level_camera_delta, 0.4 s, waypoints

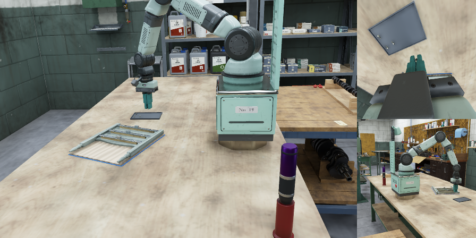R -165 447 1479, 0 100 0, 94 0 -33, 6. Camera 1284, -2 33 94, 100 5 0

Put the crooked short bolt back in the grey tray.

R495520551500548499498
